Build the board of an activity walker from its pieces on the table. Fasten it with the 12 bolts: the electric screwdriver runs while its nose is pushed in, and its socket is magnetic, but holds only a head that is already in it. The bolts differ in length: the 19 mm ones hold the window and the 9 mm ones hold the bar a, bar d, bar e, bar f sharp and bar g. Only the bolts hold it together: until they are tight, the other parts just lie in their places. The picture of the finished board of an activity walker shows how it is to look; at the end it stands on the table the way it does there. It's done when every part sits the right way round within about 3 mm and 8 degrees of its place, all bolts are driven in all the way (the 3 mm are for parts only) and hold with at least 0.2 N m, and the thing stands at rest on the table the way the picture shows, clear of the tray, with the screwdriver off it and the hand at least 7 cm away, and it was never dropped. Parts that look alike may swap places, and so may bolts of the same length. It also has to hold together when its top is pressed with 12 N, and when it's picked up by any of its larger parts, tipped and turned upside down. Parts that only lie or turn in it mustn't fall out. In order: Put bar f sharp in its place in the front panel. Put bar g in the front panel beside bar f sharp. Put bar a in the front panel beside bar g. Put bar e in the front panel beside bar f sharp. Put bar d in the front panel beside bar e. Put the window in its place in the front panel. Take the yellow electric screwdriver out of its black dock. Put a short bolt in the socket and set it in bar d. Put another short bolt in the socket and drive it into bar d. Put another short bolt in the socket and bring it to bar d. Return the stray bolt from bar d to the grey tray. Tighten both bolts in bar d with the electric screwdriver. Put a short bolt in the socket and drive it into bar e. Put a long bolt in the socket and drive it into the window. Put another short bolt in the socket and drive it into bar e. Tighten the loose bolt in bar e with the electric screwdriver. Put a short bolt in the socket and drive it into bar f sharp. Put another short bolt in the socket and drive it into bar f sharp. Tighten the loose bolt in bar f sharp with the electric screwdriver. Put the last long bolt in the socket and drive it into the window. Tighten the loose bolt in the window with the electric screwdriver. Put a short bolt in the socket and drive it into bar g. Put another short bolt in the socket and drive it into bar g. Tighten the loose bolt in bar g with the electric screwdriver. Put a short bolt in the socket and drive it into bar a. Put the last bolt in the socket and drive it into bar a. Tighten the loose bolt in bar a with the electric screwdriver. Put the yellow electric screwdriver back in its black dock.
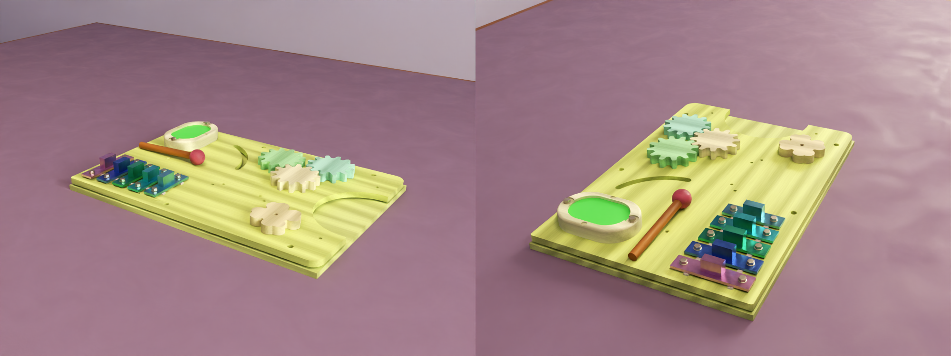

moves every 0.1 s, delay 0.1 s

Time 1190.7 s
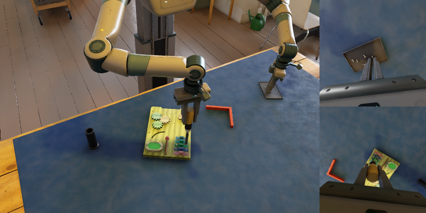C544 R529697439500600500404500472034e446627457 L652740536491600502475499403008e661645616

L499502501
hold
L499501501
L499502501
L499499501
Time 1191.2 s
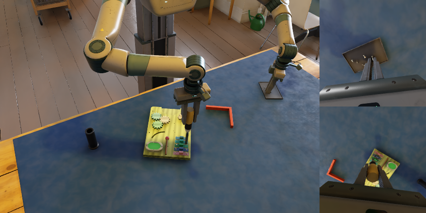C544 R529697439500600500404500472034e446627457 L652741536491600502475499403008e660645616

hold
hold
hold
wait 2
L499499500500500500503
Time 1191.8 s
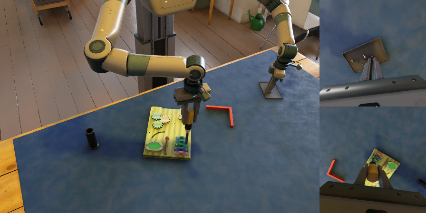C544 R529697439500600500404500472034e446627457 L652741536491600502475499403008e660645616

L499499500500500500503
L499499500500500500496
hold
hold
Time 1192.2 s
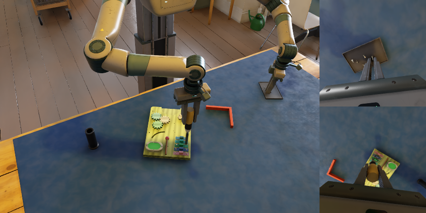C544 R529697439500600500404500472034e446627457 L652741536491600502475499403003e660645615

hold
L499499501500500500495
hold
hold
